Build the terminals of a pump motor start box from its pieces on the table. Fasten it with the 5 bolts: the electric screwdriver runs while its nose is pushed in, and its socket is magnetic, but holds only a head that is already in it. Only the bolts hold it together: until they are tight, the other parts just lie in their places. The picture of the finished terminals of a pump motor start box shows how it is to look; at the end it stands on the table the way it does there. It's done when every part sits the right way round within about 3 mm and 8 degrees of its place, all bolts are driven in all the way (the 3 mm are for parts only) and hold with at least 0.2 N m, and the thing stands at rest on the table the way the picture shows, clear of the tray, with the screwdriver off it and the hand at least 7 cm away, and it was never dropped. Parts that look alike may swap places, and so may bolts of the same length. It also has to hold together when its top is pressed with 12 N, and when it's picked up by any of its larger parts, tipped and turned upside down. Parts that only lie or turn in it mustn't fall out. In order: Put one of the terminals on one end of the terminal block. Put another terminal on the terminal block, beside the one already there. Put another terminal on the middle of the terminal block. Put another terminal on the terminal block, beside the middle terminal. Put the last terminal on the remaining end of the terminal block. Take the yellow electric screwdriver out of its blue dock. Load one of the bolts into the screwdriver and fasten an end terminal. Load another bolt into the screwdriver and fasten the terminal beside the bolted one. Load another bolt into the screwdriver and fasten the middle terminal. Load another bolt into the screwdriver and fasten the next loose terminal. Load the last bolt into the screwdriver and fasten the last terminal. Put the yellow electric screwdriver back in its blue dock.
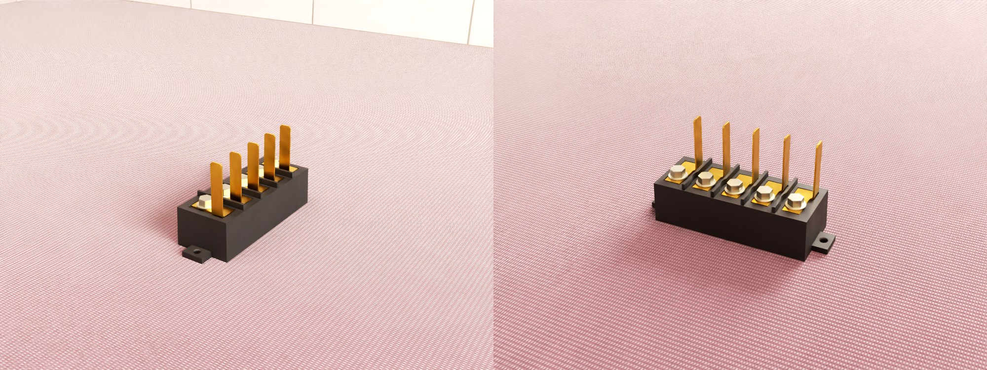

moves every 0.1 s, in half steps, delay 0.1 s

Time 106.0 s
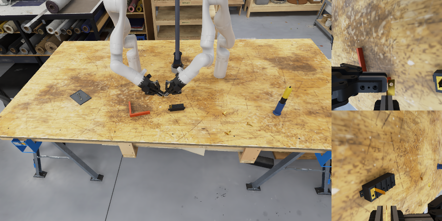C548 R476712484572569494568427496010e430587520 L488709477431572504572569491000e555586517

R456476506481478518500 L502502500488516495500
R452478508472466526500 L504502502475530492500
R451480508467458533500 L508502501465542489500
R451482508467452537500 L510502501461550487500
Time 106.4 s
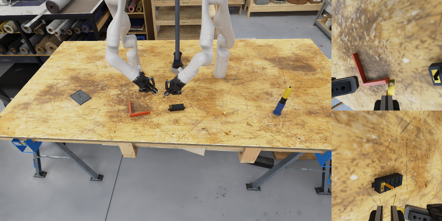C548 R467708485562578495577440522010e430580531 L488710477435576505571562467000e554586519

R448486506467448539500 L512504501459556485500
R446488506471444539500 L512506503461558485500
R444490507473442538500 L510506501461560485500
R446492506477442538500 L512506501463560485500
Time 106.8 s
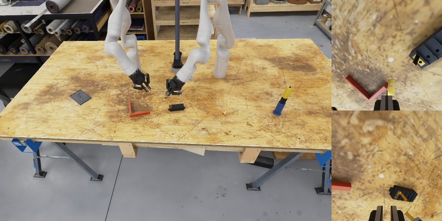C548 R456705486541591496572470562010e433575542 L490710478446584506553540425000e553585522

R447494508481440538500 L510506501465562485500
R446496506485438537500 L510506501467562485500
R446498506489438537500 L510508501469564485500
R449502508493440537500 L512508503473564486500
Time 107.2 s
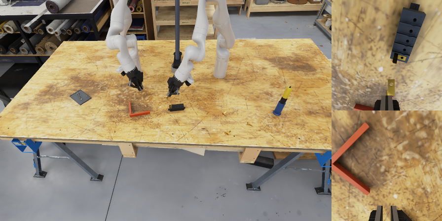C548 R445704488519598498543494590010e435573548 L492712478458590507515514402000e552584524

R452504508495442533500 L510508503475566486500
R464504507498454526500 L512508503475566486500
R476504504499468518500 L510508503477566486500
R488502501499484510500 L512508503479568486500
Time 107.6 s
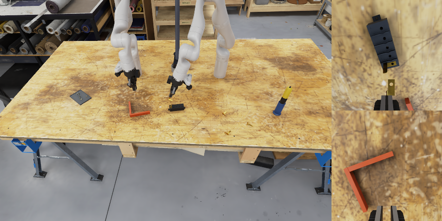C548 R437704489501600499512501599010e437573549 L495713479470595507468497405000e550585524

L510508501483568485500
R500500500500498502500 L512508503485568485500
R500500500 L510508501487570485500
L510510503489570487500
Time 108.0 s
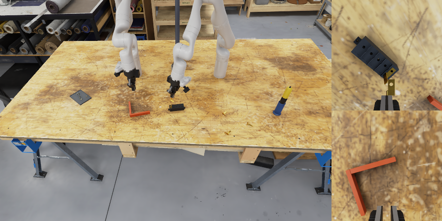C548 R436704489499600499509502600010e437573549 L497715480484598507425493434000e547587523

L512510501491570487500
L512510501493566487500
L510508501495562486500
L506506501497548490500
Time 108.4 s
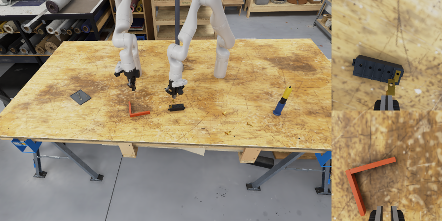C548 R436704489499600499509501600010e437573549 L500717481499600506402500481000e545589521

L504504502500532494500
L502502500500516496500
L502502500500506498500
L500500500
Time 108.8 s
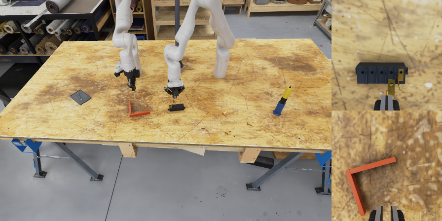C548 R436705489499600499509501600010e437573549 L500717481502600506400502492000e544590521

hold
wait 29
L500504502
L500510502498500500500
L500520502498502500500
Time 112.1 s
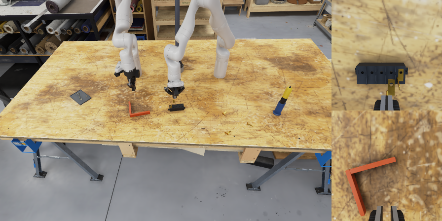C548 R436704489499600499509501600010e437573549 L500718481501600506400502492000e544590521

L498526502
L498530502
L500532500
L500530500
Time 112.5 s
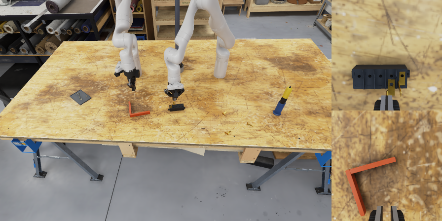C548 R436704489499600499509501600010e437573549 L500724481502600505400502493000e541593519

L502524500
L500516500
L500512500
L498506498
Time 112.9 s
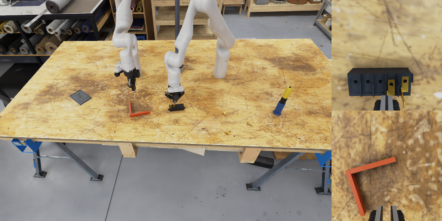C548 R436704489499600499509501600010e437573549 L500728481501600505400502493000e540594517

L500504498
L500502496
hold
L500502496
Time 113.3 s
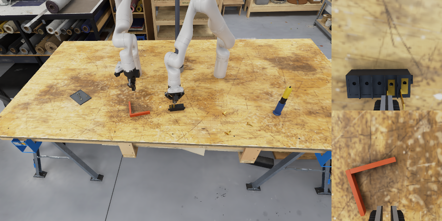C548 R436704489499600499509501600010e437573549 L500729481501600505400502493000e540595517

L498502498498500500500
L498504500496500500500
L498502502492500501500
hold
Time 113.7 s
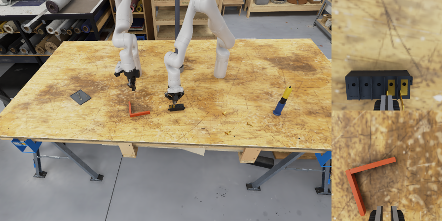C548 R436704489499600499509501600010e437573549 L500729481501600502400501493000e539594518

L498502500494500499514
L500502500496500498503
hold
L500502500
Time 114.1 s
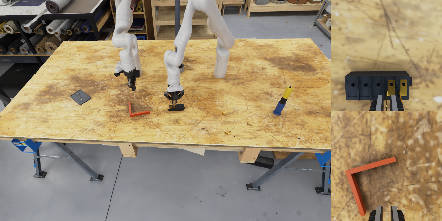C548 R436704489499600499509501600010e437573549 L500729481502600499400502493017e538594520

hold
hold
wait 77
L500496500
L500494500
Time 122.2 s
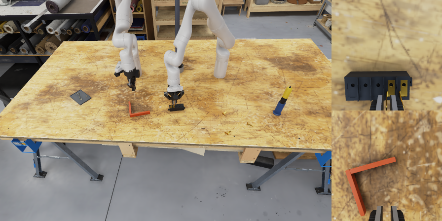C548 R436704489499600499509501600010e437573549 L500729481502600500400502493008e538594520

L500488500
L500484500
L500478500
L504474498
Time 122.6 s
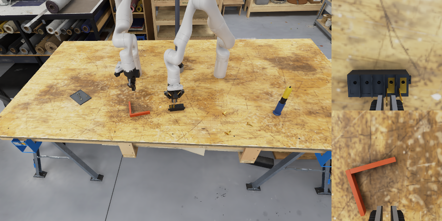C548 R436704489499600499509501600010e437573549 L500726481502600499400502493008e540592522

L516472495500498500500
L535470487500494500514
L561474481502490500500
L578476475502486500500
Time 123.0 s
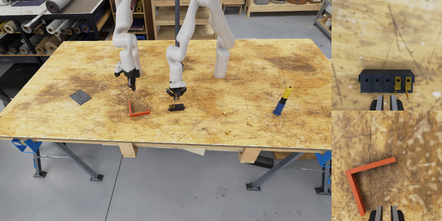C548 R436704489499600499509501600010e437573549 L506720479501600499401501489008e546588523

L592484472502484500500
L596490470500484500500
L604498469500484500500
L606502473500484500500
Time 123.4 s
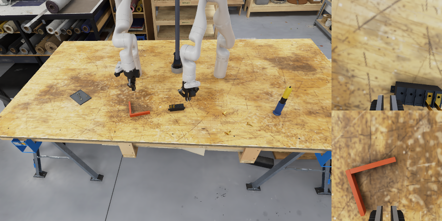C548 R436705489499600499509501600010e437573549 L526718473502600500403502478024e556584521

L606504471500484500500
L602506475502484500500
L600508472500482500500
L600512470500482500500
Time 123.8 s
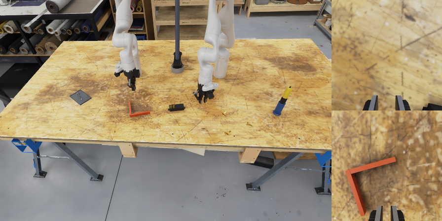C548 R436704489499600499509501600010e437573549 L548719467501600501406501466022e565582518

L602518471502484500500
L600522474500484500500
L590522476500486500500
L581522479500488498500
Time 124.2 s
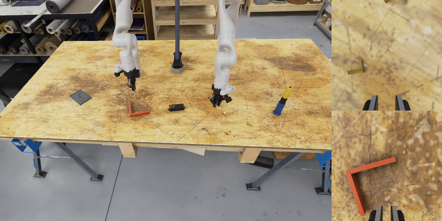C548 R436704489499600499509502600010e437573549 L568723461501600501410502456022e574584512

L559518483500490498500
L535512489500494500500
L516506495500496500500
hold
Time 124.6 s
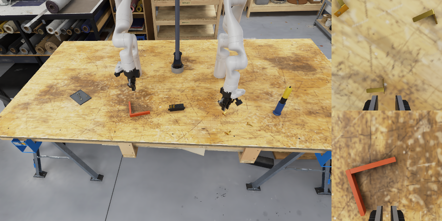C548 R436704489499600499509501600010e437573549 L577726459501600502413502451022e577586508

L500500500
hold
L500500500
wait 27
L502504500
L504512500500496500500
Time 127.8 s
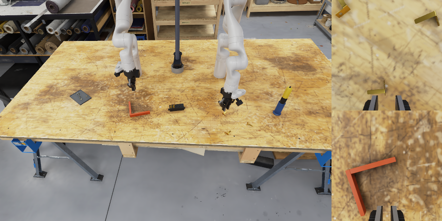C548 R436704489499600499509501600010e437573549 L577726459501600501413502451022e577586508

L506524501500490500500
L506536501500488500500
L506540500500490500500
L504540500500494500500
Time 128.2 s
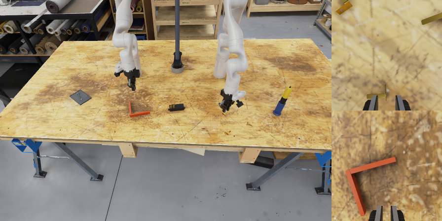C548 R436704489499600499509501600010e437573549 L578732459501600502416502445022e576589503

L500532500
L500528502
L500520500
L500514500
